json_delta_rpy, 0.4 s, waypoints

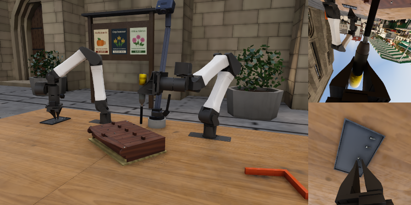R 158 -574 26, 2 -3 -100, -55 83 -3, 12. L 245 20 228, 8 -100 4, 100 8 4, 29. Camera 1119 433 368, -91 -37 -19, -38 93 1

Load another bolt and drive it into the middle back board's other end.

{"right": {"position": {"x": 3.3, "y": -0.5, "z": -1.1}, "rotation": {"roll": 0.2, "pitch": 0.2, "yaw": 4.1}}, "left": {"rotation": {"roll": 0.0, "pitch": 0.0, "yaw": -0.1}, "grip": 0.32}}
